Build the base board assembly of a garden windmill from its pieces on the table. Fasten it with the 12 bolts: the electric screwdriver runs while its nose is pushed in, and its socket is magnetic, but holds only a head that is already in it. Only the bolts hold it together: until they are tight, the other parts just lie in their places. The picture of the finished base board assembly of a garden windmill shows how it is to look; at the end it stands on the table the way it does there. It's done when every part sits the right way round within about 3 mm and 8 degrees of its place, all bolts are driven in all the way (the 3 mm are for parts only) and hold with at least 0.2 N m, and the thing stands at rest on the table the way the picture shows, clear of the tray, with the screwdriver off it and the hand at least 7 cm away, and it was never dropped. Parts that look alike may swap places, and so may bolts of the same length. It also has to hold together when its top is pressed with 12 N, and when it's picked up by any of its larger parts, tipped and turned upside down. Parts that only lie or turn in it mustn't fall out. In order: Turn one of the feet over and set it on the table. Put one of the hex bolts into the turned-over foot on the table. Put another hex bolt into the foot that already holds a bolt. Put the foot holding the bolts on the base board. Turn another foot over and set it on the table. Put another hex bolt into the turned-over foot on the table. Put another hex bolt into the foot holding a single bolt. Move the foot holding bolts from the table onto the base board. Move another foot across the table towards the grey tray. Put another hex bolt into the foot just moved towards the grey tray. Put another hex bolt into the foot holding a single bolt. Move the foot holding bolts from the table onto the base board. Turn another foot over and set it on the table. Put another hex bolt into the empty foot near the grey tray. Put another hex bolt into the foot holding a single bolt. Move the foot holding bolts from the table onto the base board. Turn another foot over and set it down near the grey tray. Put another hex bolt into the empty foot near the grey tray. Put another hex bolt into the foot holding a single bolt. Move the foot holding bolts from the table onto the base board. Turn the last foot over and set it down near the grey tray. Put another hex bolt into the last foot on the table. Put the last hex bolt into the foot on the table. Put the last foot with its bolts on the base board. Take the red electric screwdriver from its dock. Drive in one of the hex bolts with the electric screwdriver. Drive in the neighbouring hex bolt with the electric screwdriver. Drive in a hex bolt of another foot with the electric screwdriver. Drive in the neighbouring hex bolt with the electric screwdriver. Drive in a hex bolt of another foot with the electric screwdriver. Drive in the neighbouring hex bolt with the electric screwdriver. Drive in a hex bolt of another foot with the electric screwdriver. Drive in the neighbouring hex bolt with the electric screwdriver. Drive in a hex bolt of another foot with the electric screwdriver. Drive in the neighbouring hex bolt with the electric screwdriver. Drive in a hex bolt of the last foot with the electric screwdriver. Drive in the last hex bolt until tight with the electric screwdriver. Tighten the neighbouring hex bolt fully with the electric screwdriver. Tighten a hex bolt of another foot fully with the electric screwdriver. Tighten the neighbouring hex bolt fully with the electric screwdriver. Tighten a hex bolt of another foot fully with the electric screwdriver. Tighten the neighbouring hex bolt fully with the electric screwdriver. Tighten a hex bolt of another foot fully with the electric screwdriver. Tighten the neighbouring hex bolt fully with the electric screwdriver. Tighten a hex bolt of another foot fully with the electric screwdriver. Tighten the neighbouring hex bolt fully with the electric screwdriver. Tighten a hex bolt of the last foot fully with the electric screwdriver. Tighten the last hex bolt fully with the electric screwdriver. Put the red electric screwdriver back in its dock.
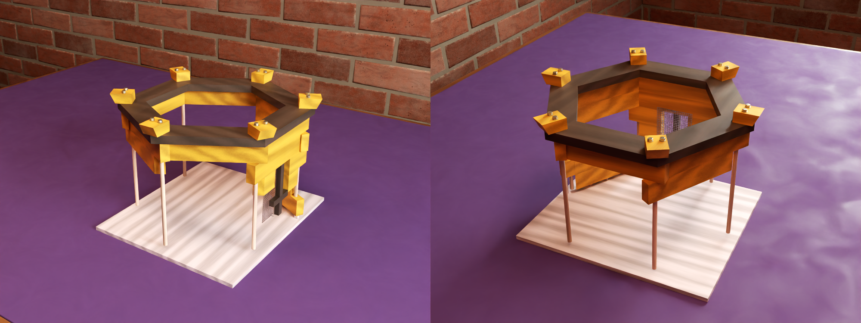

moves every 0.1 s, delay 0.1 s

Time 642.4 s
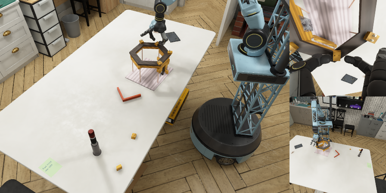C547 R523732603496600504429495570036t500469657i530622659m500529660r470625657e610584586

R501507500
R500506500500501499500
R500504500
R500503500500500500500
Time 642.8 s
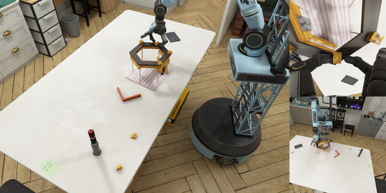C547 R524735603497600504429495570036t500469657i530622659m500529660r470625657e608586586

R501502500
hold
R500501500
hold
hold
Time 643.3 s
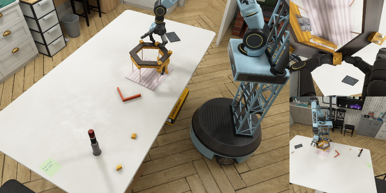C547 R524736603496600504429495570036t500469657i530622659m500529660r470625657e608586587

hold
Rt500503501i500502498m500498500
Rt500505501m500495500
hold
